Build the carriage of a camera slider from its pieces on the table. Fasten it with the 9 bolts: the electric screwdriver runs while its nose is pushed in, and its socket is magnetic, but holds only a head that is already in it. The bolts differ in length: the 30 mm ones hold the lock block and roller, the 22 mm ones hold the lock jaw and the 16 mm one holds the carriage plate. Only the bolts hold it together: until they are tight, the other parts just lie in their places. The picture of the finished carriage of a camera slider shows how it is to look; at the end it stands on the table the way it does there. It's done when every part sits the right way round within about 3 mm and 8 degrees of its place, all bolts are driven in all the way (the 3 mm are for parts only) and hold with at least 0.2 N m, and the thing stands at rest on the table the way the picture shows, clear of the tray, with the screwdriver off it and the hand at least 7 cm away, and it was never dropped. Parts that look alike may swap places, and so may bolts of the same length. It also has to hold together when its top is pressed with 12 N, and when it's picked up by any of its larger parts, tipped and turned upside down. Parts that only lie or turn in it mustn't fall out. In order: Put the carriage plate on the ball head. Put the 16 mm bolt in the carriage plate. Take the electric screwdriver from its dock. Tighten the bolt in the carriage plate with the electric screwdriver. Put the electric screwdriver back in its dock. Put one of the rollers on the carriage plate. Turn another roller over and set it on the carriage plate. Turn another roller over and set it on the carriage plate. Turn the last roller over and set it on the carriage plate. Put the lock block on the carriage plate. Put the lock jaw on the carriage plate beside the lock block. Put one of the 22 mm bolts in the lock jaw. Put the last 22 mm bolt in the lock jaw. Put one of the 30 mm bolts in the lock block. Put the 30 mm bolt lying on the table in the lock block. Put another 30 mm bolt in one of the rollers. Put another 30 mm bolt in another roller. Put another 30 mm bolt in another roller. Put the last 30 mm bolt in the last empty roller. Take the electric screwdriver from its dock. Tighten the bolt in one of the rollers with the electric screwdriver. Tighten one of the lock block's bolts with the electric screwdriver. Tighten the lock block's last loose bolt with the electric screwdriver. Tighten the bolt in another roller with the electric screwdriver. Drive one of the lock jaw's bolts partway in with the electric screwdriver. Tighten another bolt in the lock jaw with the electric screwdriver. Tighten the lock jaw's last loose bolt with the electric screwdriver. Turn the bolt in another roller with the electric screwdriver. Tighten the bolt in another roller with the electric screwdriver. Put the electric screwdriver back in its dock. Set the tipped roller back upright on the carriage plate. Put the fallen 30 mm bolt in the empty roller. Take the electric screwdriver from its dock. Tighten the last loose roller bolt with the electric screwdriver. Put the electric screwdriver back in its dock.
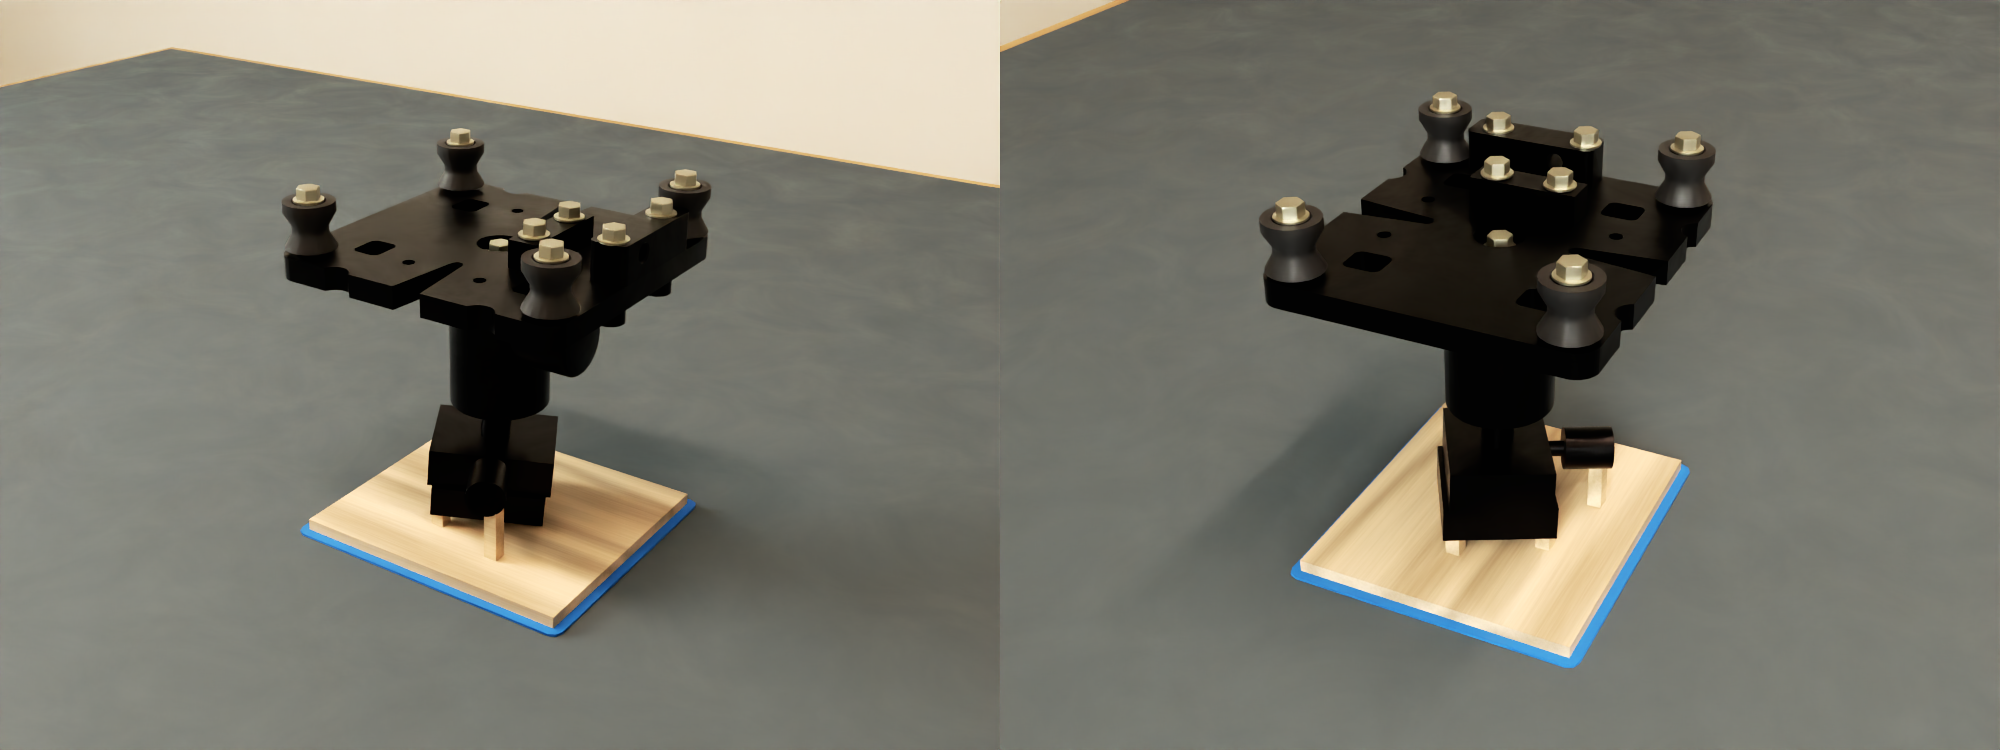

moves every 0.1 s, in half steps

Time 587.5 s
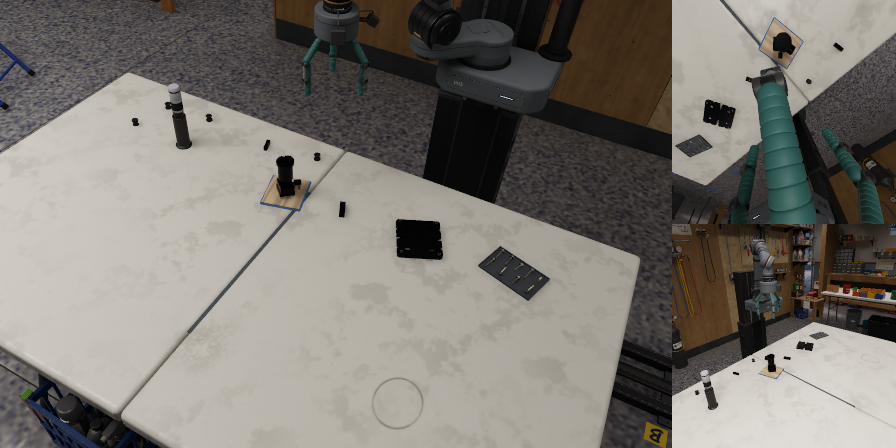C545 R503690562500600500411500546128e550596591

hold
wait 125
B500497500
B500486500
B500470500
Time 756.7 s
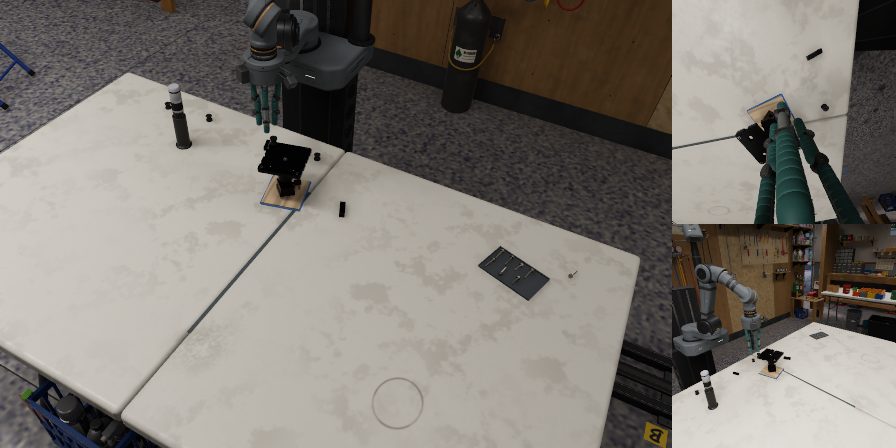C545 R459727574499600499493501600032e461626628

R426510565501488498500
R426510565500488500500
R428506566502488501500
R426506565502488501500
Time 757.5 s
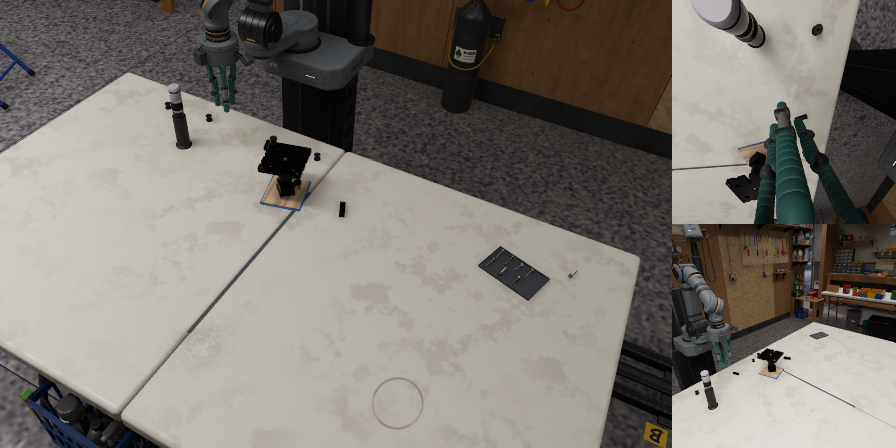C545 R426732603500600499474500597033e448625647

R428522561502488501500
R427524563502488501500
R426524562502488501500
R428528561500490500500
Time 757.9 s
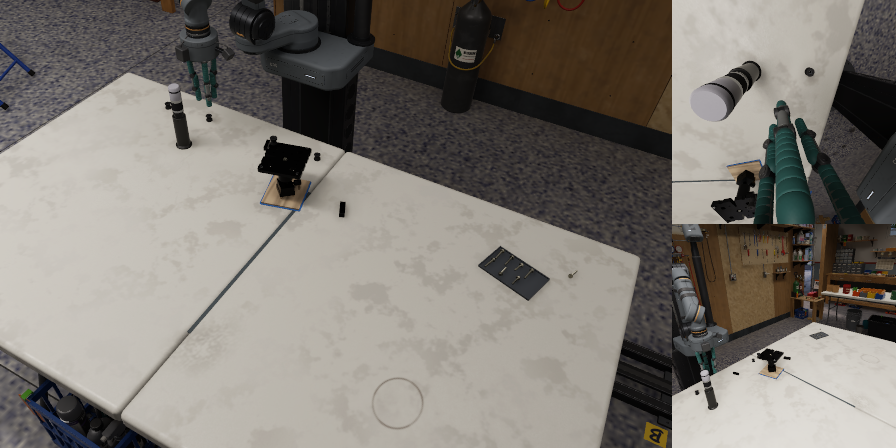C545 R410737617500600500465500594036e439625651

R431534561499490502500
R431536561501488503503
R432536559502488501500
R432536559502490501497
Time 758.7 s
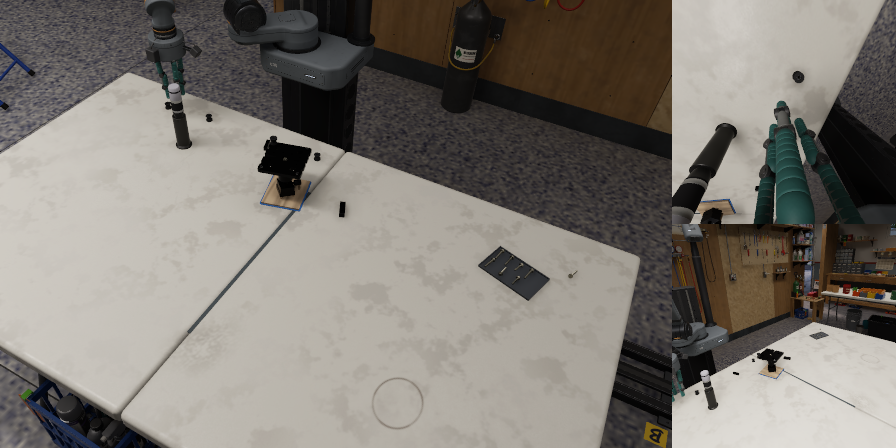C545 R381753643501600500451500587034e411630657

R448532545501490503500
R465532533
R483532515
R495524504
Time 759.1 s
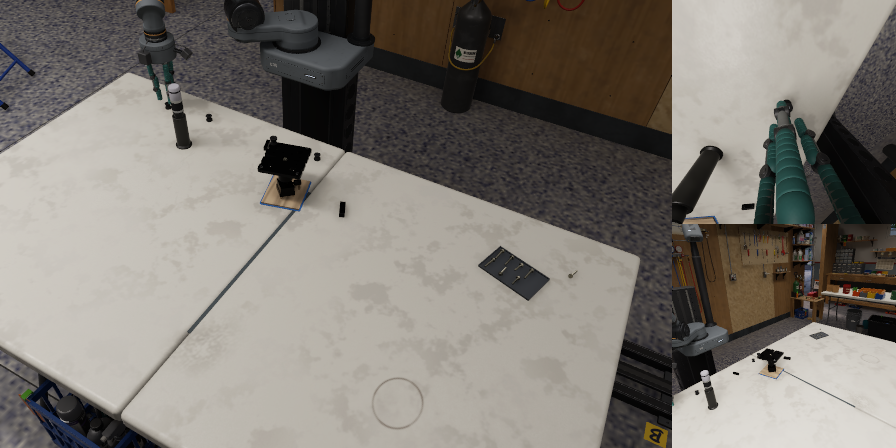C545 R372760650500600500447500585034e400635659

hold
R501500498
R501498498500500500500
hold
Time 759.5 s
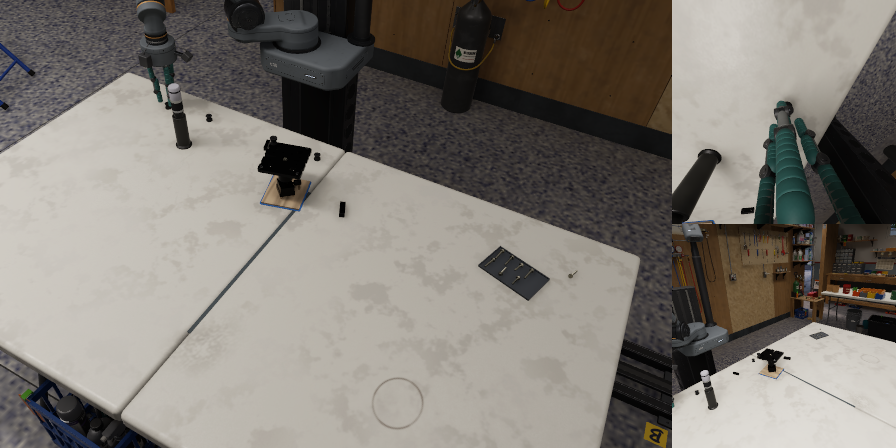C545 R373761650500600500447500585034e399635659

hold
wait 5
R500502500
R499512502
R497526501
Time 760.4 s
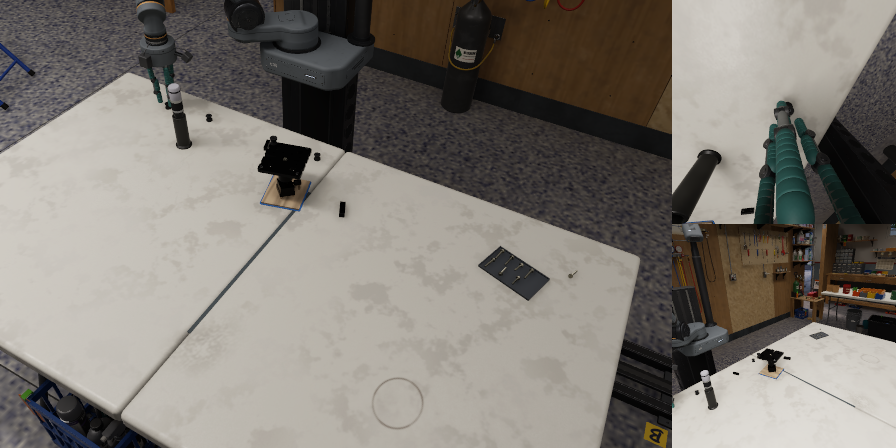C545 R372762650500600500447500585034e398636659

R497530501498498499500
R500526500
R502516501500500500500
hold
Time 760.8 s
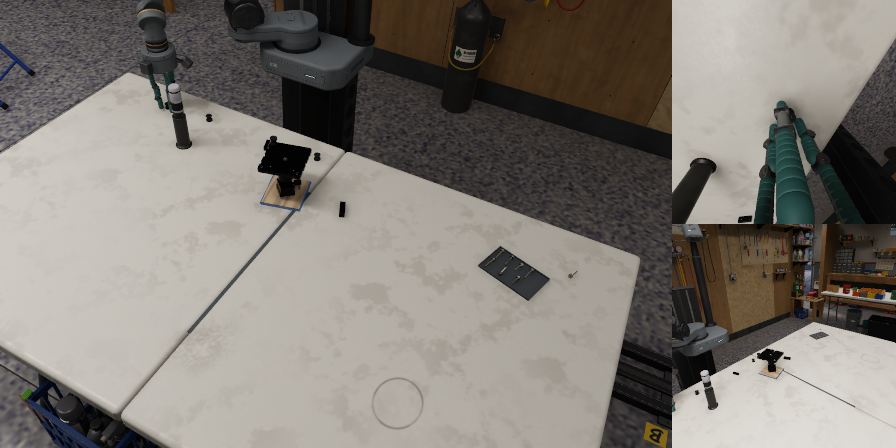C545 R372768650500600500446500584034e394639658

hold
R500498500500500500466
R500500500
hold
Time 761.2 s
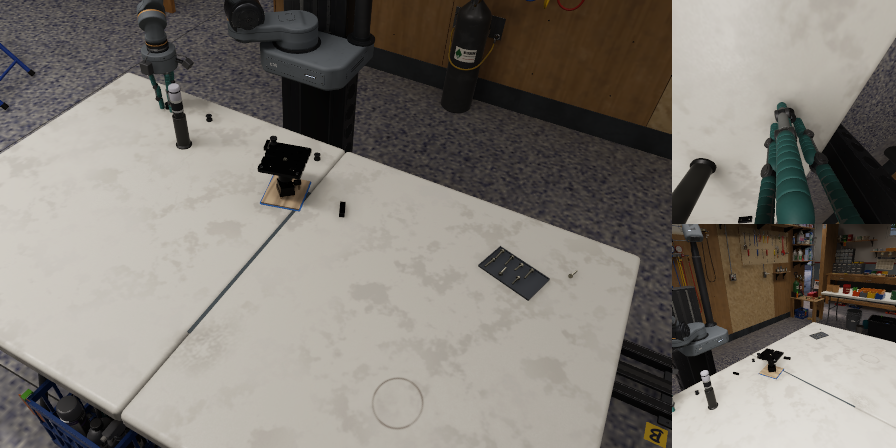C545 R372768650500600500446500584025e394639658

hold
hold
hold
hold
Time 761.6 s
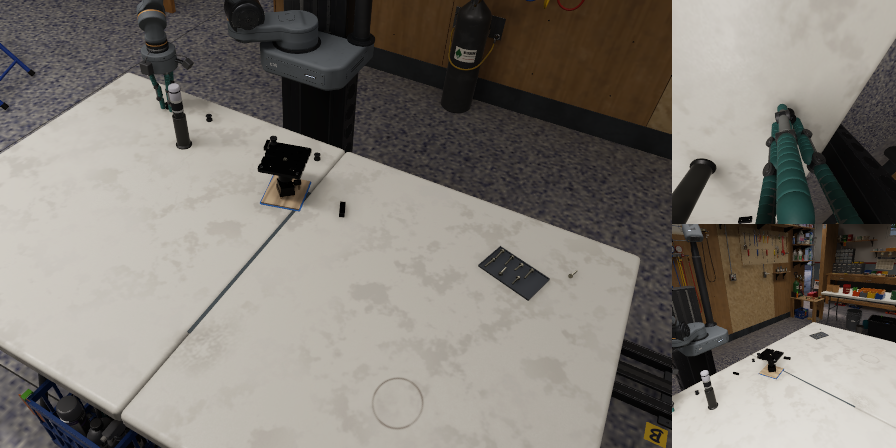C545 R372768650500600500446500584023e394639658

hold
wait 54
R500496500
R501478498
R507460493499498497500
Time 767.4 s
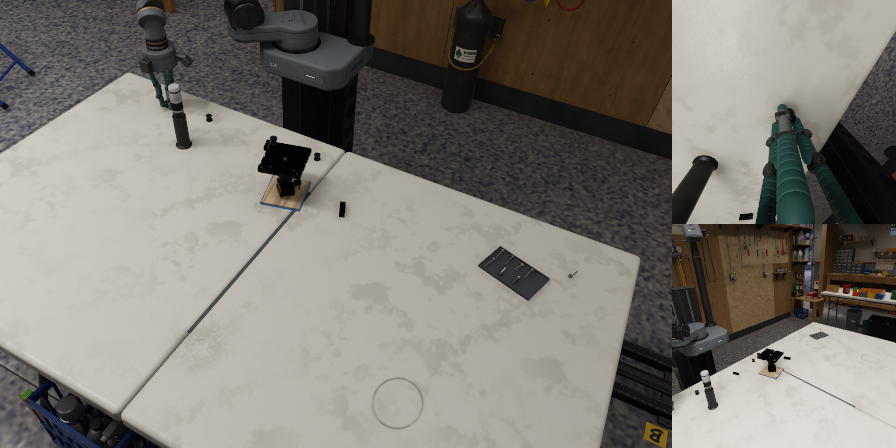C545 R372766650500600500446500584023e395638658

R523450479496494491500
R538448462492492483500
R549444448489488476500
R556440441488486471500
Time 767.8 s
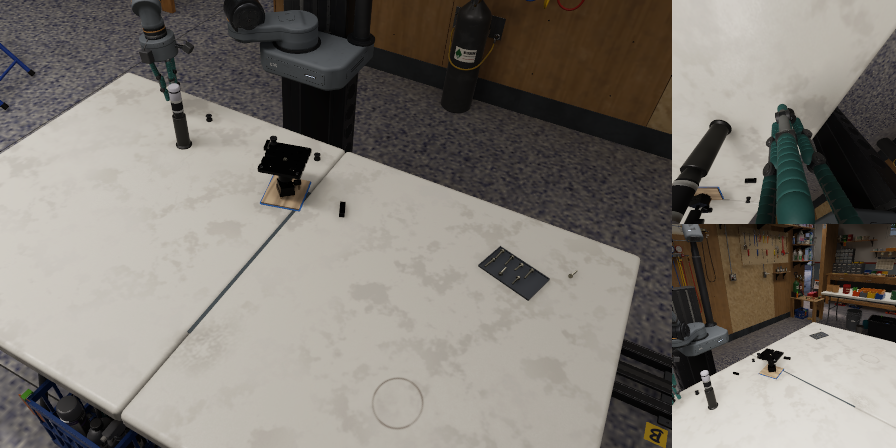C545 R381753642513599495441512580023e404633659

R558436437488486471500
R557436436488486471500
R559436436486486470500
R559436436486486470500
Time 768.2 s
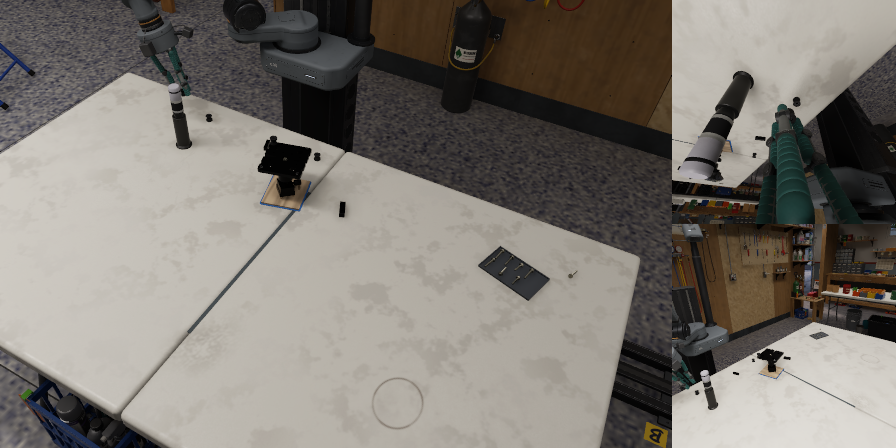C545 R394739628534594489438531572023e408631657

R558434437488486471500
R558436437488486471500
R558442437486488470500
R561448437484488469500
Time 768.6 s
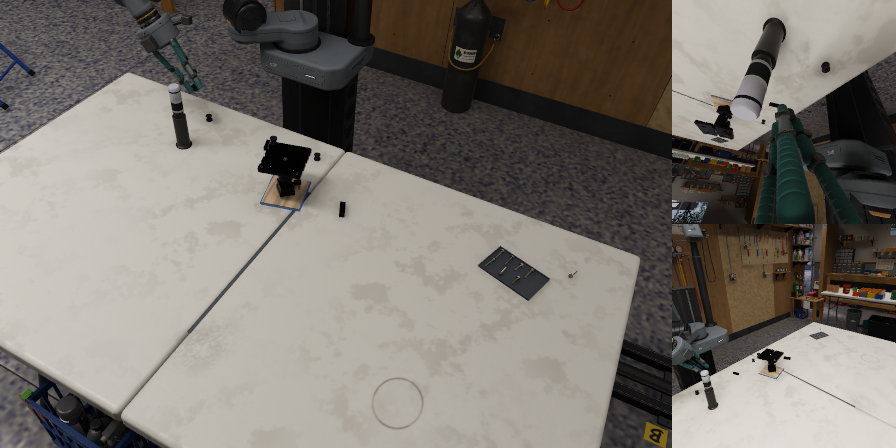C545 R406726615553584485439550562023e409632653

R565454434482488468500
R567462431481486467500
R566472428480488468500
R564482429480490468500
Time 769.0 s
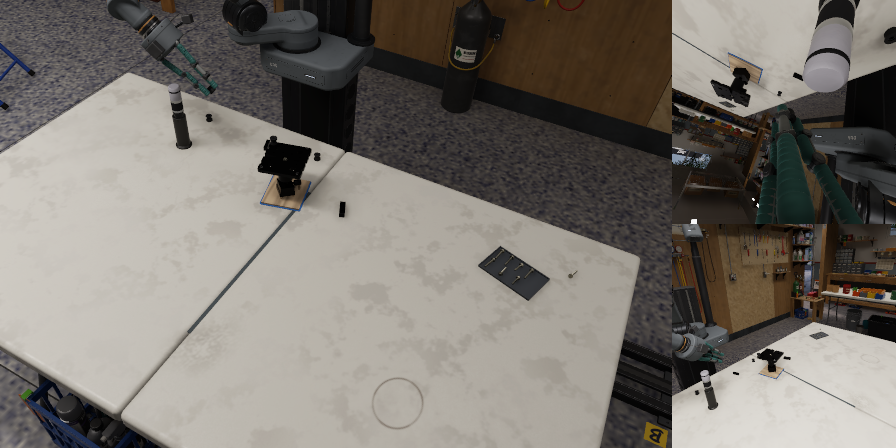C545 R420718600572567481447570548023e406635645

R565494430479492470500
R565502430477492469500
R566510428477492469500
R565516427478494472500
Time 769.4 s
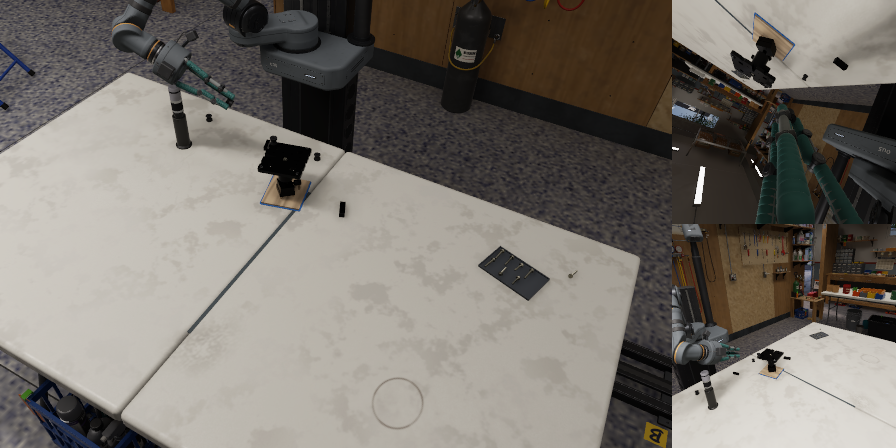C545 R434719585586545478463587532023e401643633

R565520427478496472500
R565524430478496472500
R564528432478496472500
R564528432478496472500
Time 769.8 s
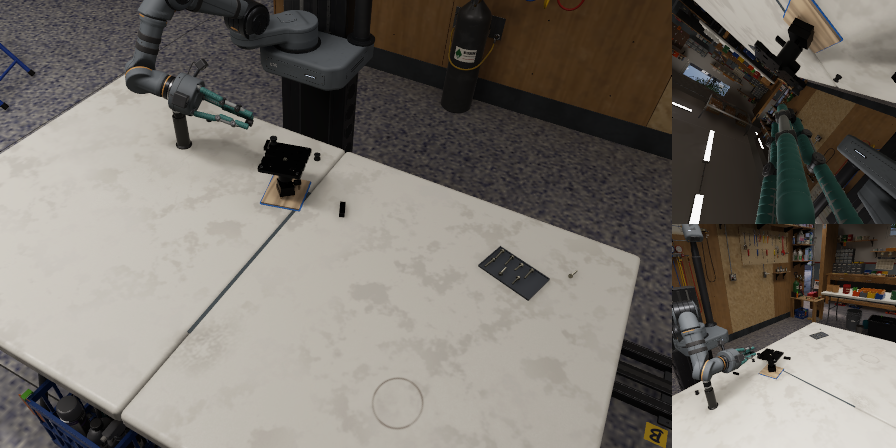C545 R448724570595522477482597516023e399657616

R565526434477496473500
R561526441478496475500
R546530453484498480500
R530532467490500486500
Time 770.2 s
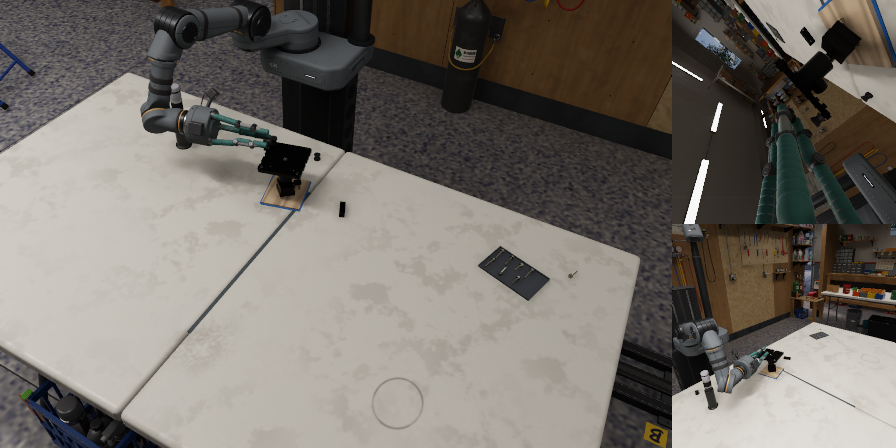C545 R460730559598502479498600502023e402676600

R515534484494502494500
R504532493
R498520499
hold
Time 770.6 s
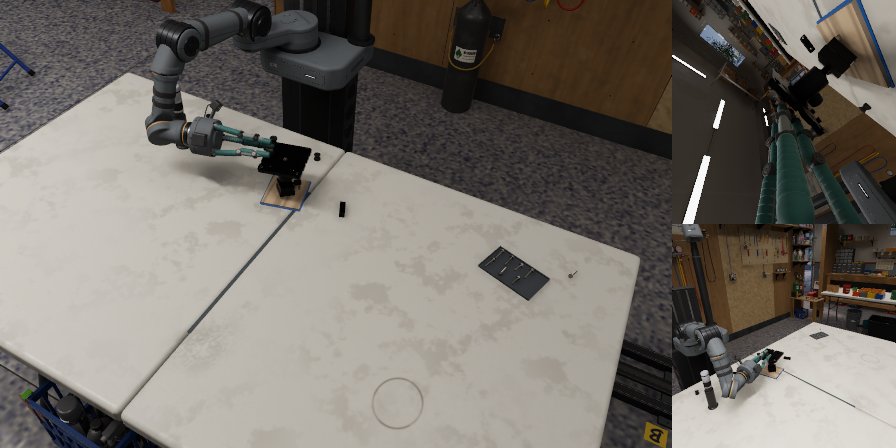C545 R461735557598500478500600500023e403683597

hold
hold
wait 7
R500502500
R498506499498500499500
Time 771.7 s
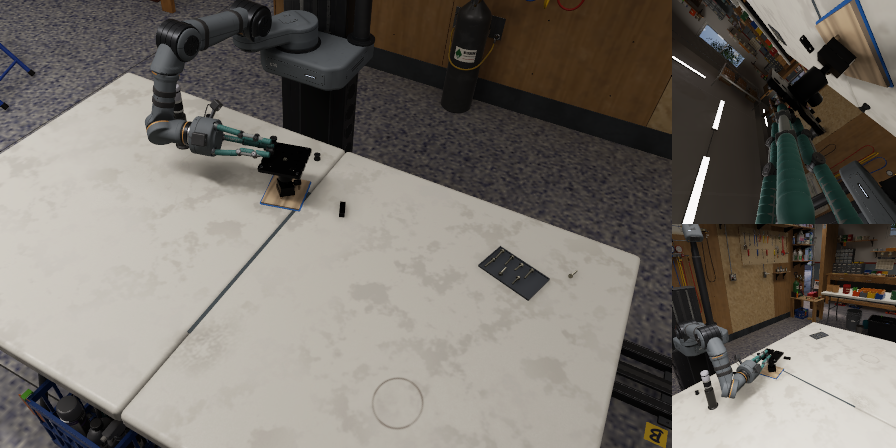C545 R461735557598500478500600500023e403683597

R498508499
R498508499
R500506500
hold
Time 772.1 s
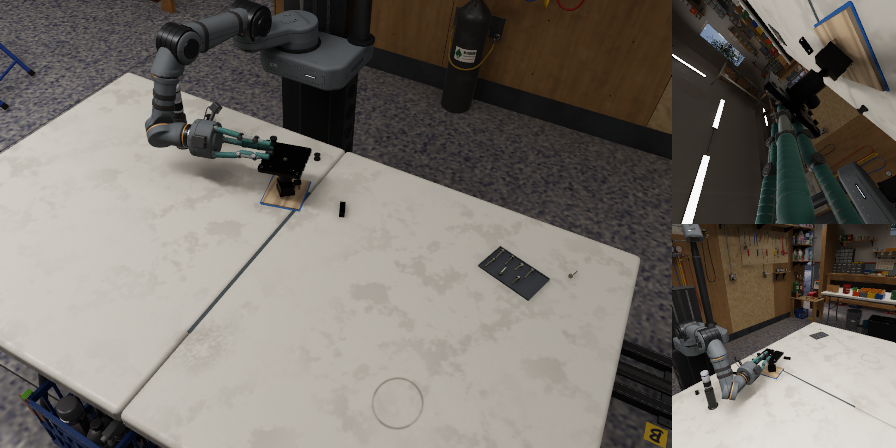C545 R460737557598499478501600500023e402685597

hold
hold
hold
R500500500501500498514
R500500500501500498504
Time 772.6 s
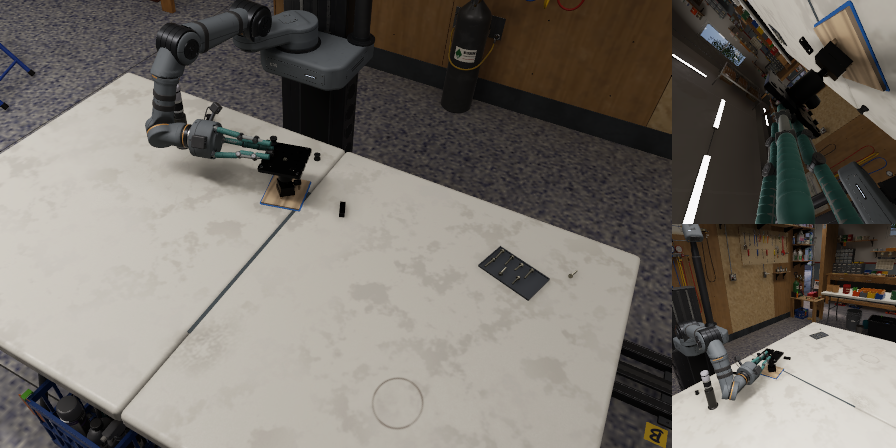C545 R460737557598499478501600500027e402685597

R500500500500500500500
hold
hold
hold
R500500500500500500506
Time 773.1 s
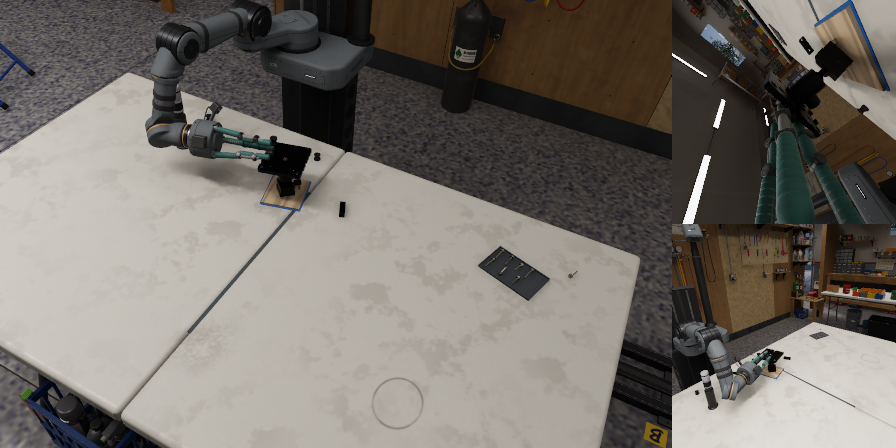C545 R460737557598499478501600500027e402685597

hold
R500498500
hold
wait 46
R497500501
